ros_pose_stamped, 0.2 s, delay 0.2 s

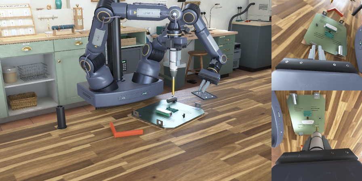R 466 37 301, 0 0 -100, 96 27 0, 35. L 407 282 104, 20 -74 -64, -89 -41 21, 9. Base. Camera 1546 -836 614, -81 50 -31, 53 85 -2
right_pose: {position: {x: 0.4660, y: 0.0368, z: 0.3010}, orientation: {x: -0.603, y: -0.798, z: -0.001, w: 0.000}}
right_gripper: {position: 0.0351}
left_pose: {position: {x: 0.4067, y: 0.2818, z: 0.1036}, orientation: {x: 0.786, y: -0.449, z: 0.298, w: 0.301}}
left_gripper: {position: 0.0092}
base: {forward: 0.0000, left: 0.0000, turn_left: 0.000}

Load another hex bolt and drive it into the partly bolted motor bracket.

right_pose: {position: {x: 0.4709, y: -0.0162, z: 0.2636}, orientation: {x: -0.658, y: -0.753, z: 0.003, w: 0.001}}
right_gripper: {position: 0.0000}
left_pose: {position: {x: 0.3745, y: 0.3302, z: 0.0970}, orientation: {x: 0.868, y: -0.388, z: 0.218, w: 0.222}}
left_gripper: {position: 0.0096}
base: {forward: 0.0001, left: -0.0002, turn_left: 0.000}
